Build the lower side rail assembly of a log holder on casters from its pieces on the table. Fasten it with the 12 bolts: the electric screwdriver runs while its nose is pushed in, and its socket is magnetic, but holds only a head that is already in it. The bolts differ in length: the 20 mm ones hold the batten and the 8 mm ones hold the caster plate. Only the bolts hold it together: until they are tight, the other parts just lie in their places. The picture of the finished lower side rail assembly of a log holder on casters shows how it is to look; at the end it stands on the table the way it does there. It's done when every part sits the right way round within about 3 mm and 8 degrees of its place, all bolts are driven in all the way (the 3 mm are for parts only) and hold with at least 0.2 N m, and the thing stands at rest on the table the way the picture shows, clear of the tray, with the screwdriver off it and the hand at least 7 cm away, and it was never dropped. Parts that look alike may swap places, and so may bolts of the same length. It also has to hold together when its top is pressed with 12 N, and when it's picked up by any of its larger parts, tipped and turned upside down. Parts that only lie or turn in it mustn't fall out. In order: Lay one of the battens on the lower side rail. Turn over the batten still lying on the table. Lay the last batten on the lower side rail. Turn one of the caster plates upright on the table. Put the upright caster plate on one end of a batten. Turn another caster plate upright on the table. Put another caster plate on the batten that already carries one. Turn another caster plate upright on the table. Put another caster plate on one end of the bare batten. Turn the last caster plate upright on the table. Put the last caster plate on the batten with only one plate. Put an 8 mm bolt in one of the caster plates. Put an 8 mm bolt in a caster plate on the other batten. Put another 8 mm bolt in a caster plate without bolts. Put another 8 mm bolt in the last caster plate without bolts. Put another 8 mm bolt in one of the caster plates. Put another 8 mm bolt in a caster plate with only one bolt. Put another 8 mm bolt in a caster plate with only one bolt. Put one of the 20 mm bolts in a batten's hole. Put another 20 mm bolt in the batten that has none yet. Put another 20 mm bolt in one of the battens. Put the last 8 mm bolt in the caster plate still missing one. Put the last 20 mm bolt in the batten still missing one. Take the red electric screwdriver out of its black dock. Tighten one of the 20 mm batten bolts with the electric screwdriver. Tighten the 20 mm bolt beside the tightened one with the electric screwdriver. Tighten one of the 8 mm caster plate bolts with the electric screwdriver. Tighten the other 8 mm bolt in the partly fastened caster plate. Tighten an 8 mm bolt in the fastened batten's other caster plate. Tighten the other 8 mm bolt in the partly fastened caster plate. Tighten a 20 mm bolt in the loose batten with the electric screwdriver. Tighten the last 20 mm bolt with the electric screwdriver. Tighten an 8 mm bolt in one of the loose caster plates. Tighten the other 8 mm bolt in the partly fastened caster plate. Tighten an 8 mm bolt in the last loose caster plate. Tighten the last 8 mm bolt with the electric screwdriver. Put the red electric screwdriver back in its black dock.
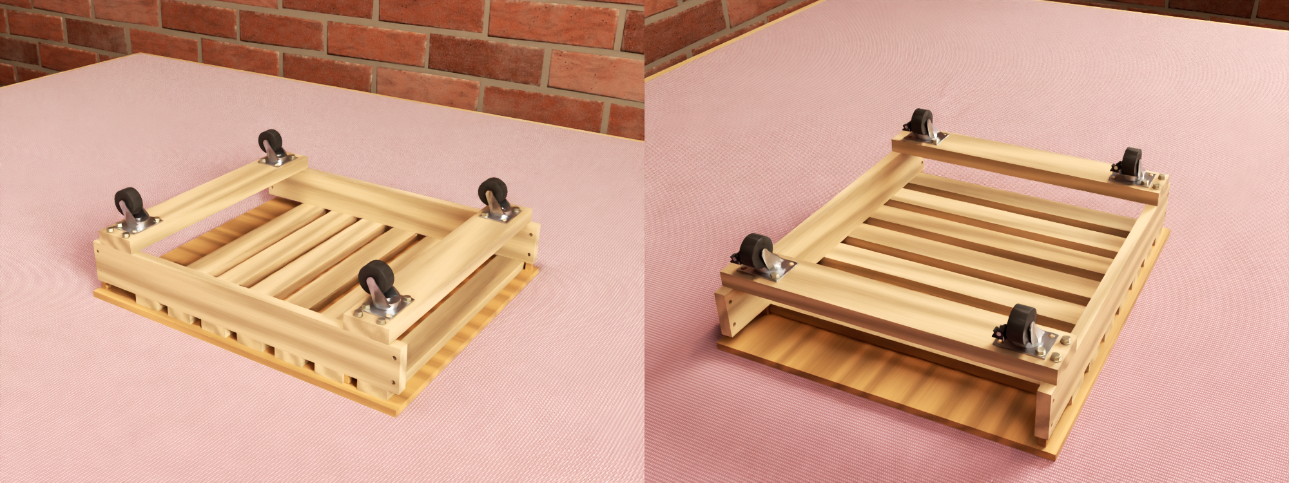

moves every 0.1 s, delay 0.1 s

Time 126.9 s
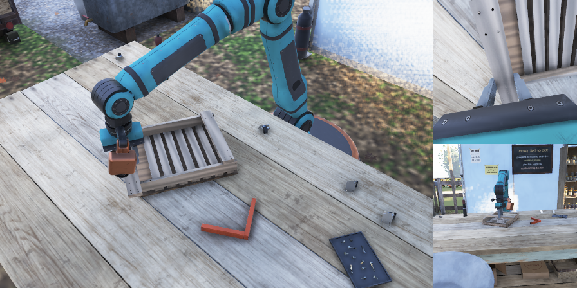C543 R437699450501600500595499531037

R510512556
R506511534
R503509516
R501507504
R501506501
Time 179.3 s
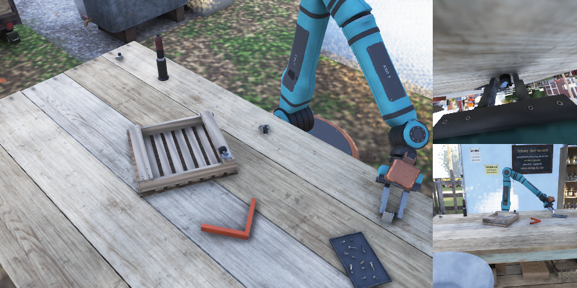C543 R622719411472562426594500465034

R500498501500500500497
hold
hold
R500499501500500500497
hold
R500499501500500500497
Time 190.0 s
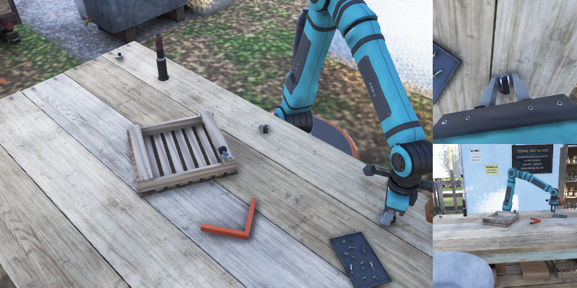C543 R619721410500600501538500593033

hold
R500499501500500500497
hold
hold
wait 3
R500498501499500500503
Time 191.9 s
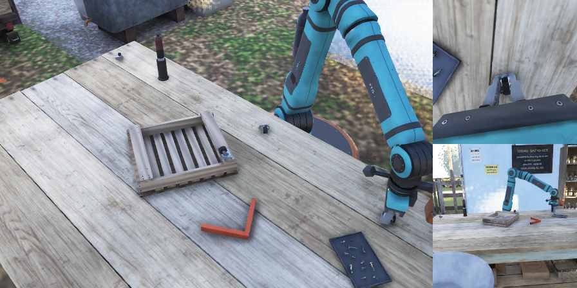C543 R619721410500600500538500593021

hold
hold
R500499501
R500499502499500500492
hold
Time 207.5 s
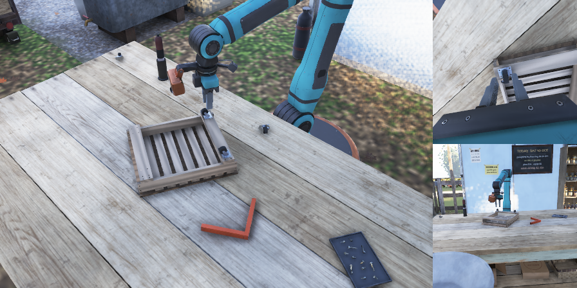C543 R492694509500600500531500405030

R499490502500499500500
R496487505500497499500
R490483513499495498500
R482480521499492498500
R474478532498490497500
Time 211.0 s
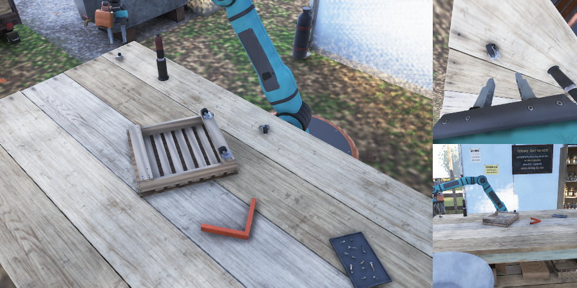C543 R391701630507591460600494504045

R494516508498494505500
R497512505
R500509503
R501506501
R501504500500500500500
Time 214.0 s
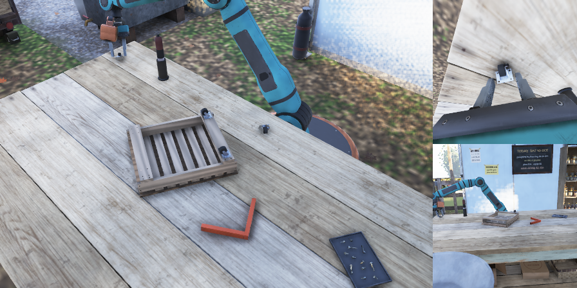C543 R388717632505591458599500511045

R501501500
R502500500
R502500500500500500497
hold
R501498500500500500497
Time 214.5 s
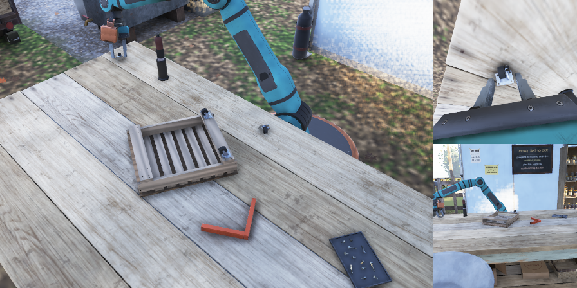C543 R388718632505591458599500511042

R501498500
R501498500500500500497
hold
R501499500500500500497
hold
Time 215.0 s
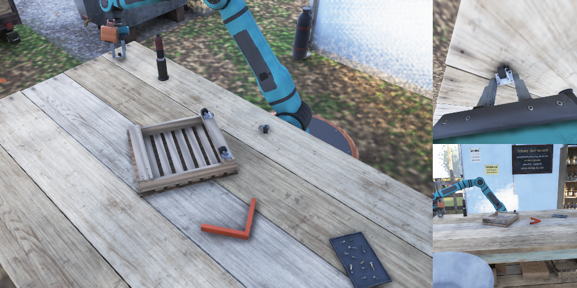C543 R388718632505591458599500511035

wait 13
R501498500
R501496500
R501494500503500501500
R501493501507500501500
R502494501514500502500
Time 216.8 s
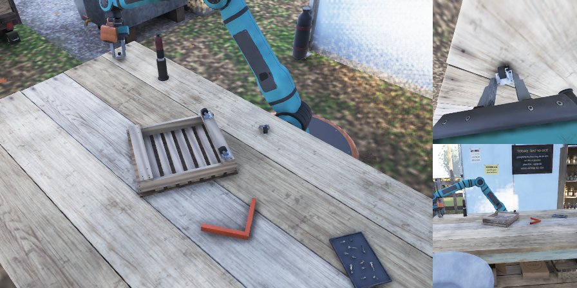C543 R388717632504592461599500511035

R501497501522500503500
R501500500530500504500
R501503500536500504500
R501504500537500504500
R501504500535499505500
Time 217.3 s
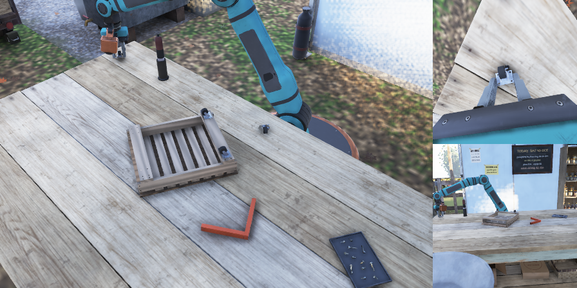C543 R389718633501600505599499510035

R501503500528499504500
R501502500521499503500
R500502500513500502500
R500502499506500501513
R501501500
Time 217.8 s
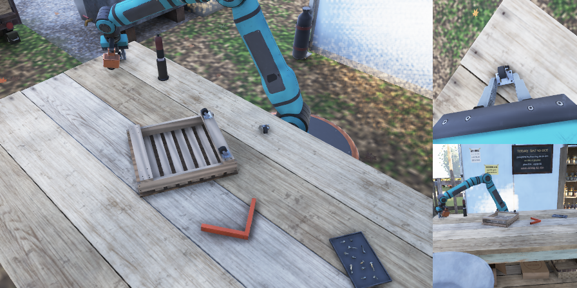C543 R388720633497594535599499511041

hold
hold
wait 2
R501496500
R501495500
R502494500
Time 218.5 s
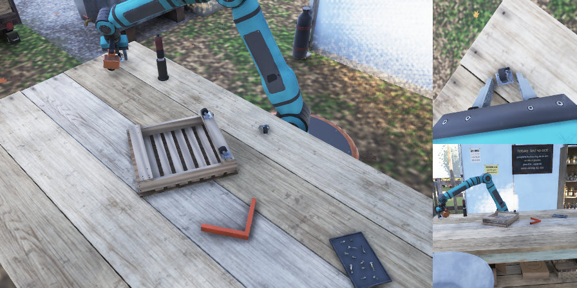C543 R388720633497594535599499511048

R502495500
R501494500
R501494500
R501494500
R501495500
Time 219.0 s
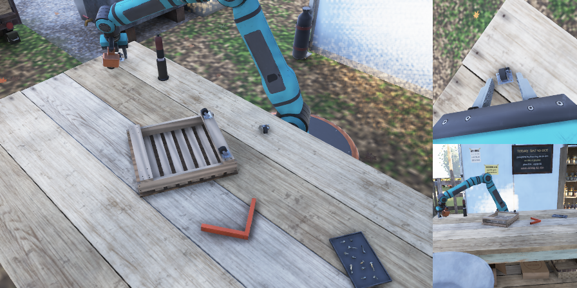C543 R388718633497594535599499511048

R501495500
R501495500
R501494500
R501494500500502501500
R501494500500506502500
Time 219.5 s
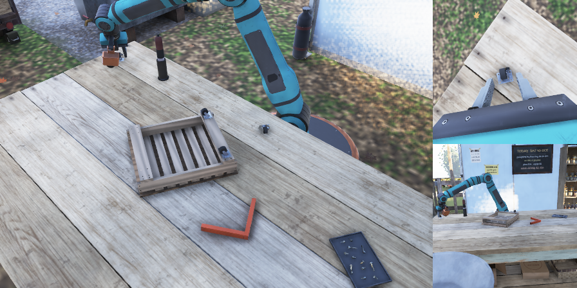C543 R388716633497594535599500511048

R501495500500512503500
R501495501500518503500
R501495501499524504500
R501494500499528505500
R501494500499531506500
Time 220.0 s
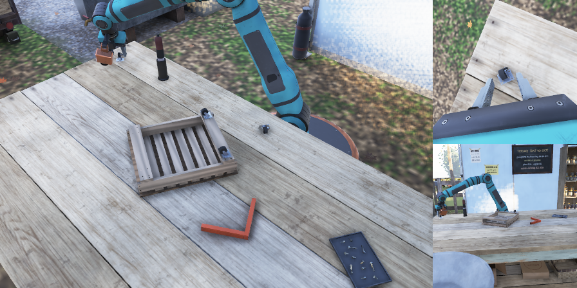C543 R388715633502594535598505481048

R501494500500532506500
R502495500500532506500
R502495500499531506500
R501494500499531506500
R501494500499532506500
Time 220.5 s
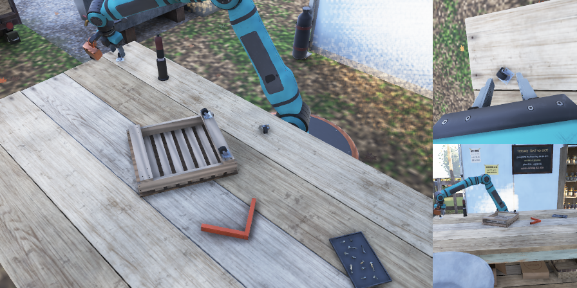C543 R388713633510595531575513436048

R501494500499532506500
R501495500499531506500
R501495500500531506500
R501495500500531506500
R501494500499532506500
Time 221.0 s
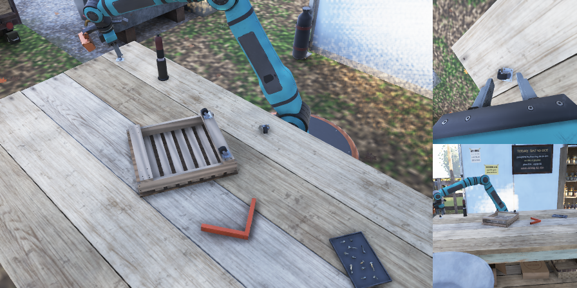C543 R388711633515596524533518407048

R501494500499532506500
R501494500499531506500
R501495500499531505500
R501495500499531505500
R501495500499532506500
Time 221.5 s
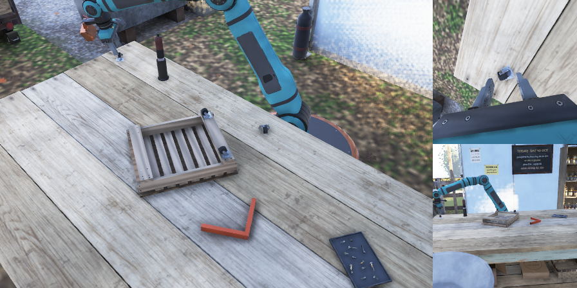C543 R388709633516598514482517403048

R501494500499531506500
R502494500499531506500
R501496500499531506500
R501498500500532506500
R501500500500532506500
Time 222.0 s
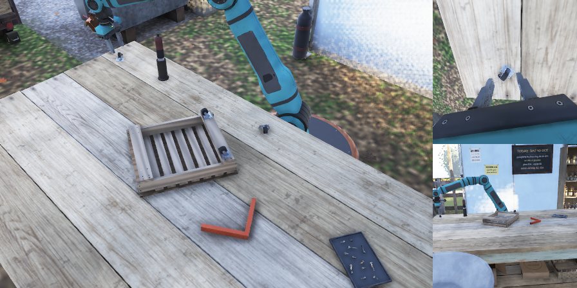C543 R388708633512599506436512425048

R502501500499531506500
R502502500499531506500
R501502500499531506500
R501503499499530506500
R501503500500527505500
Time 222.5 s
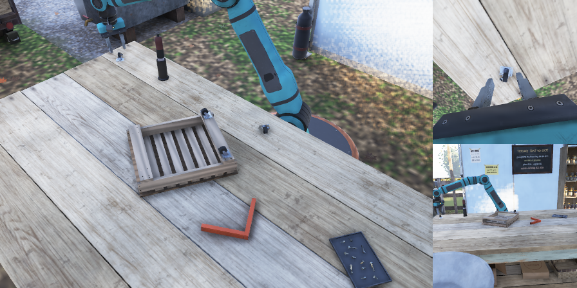C543 R389709633504600501406504465048

R501502500500522504500
R501502500500516503500
R501501500499510502500
hold
R501499500
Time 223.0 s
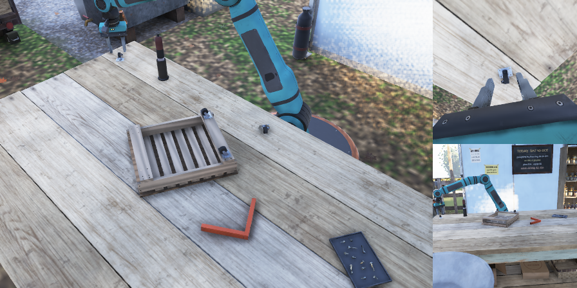C543 R389711633500600500401500489048

hold
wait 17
R501498500500500500497
R501502500
R501507500
R501512500500499500497
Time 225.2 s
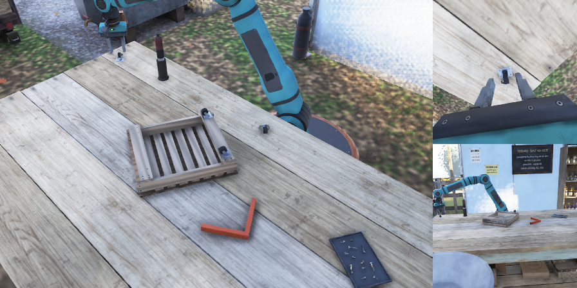C543 R389712633500600500401500489045

R502513500
R502513500500499500497
R501511500
R501508500500500500497
R501506500
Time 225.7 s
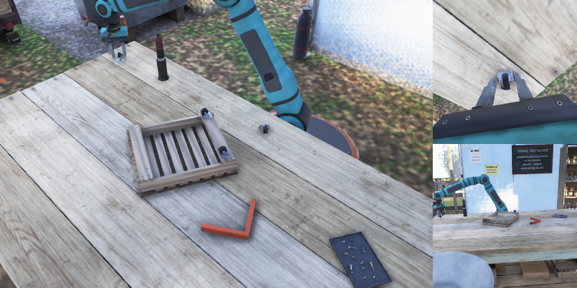C543 R389718633500600500401500488036

R501504500500500500497
R501503500
R501502500500500500497
R502501500
R502501500
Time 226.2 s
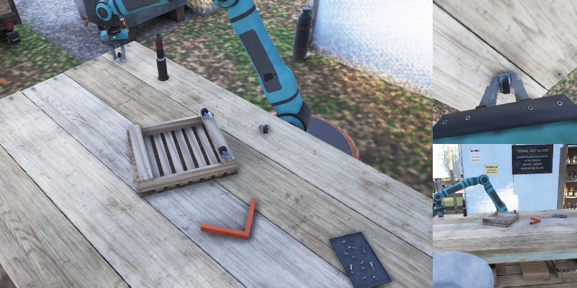C543 R389720633501600500401501488030

R501501500
hold
hold
hold
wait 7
R501498500500500501491
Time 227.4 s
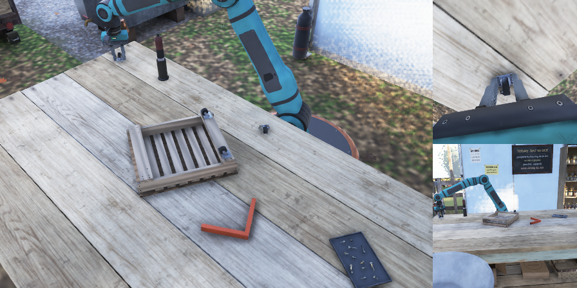C543 R389721633501600500401501488030

hold
R502498500500500500491
hold
R501499500500500500492
hold
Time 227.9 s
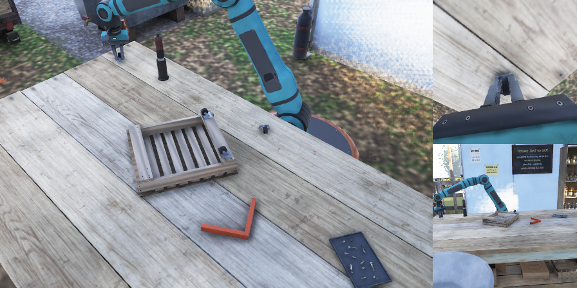C543 R389721633500600500401500488019

R501499500500500500492
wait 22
R501497500
R501495500
R502491499500499500500
R503487496500497501500
R505481488500493501500
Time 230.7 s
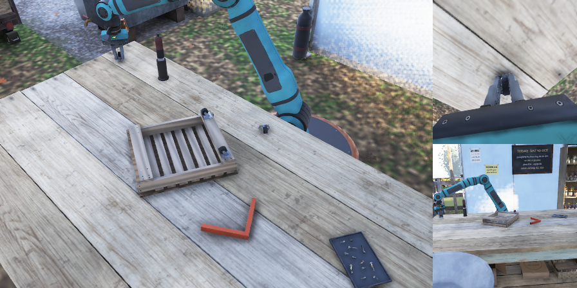C543 R389719632501600500401500486019

R508477477500489500500
R512474464500485500500
R515474454500482500500
R517477448500481500500
R518481445500481500500
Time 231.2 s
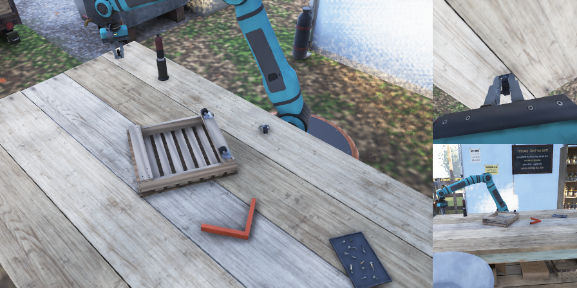C543 R394708616500600500407500463019

R520486443499481500500
R521490442499481500500
R520492441499481500500
R519494441500481500500
R519494442499481500500
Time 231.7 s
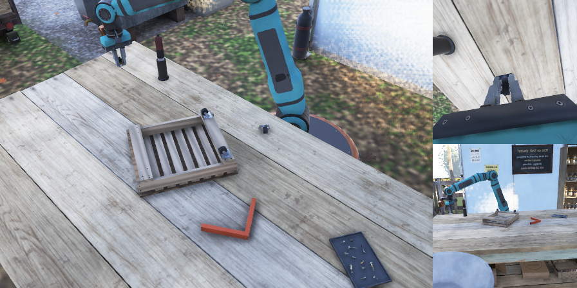C543 R402704589500600500422501437019

R520494442499481500500
R520494442499481500500
R519495442500481500500
R519495442499481500500
R520495442499480500500
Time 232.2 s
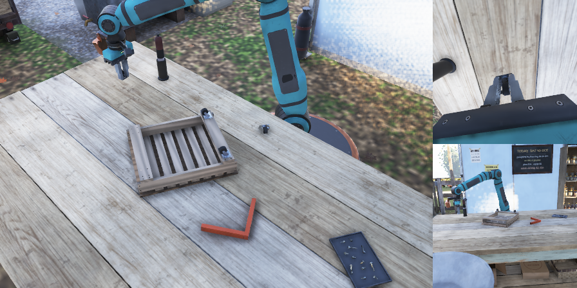C543 R410703563500600501445501417019

R520495442499480500500
R520494442499481500500
R520494442499481500500
R520494441499481500500
R520493441500481500500
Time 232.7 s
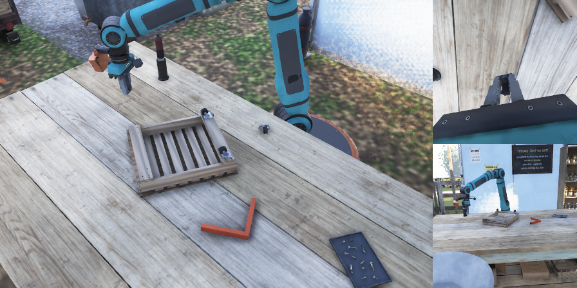C543 R418701536500600500474500404019

R520493442500481500500
R519492443499481500500
R519492444499481500500
R517491449499481500500
R515491457499481500500
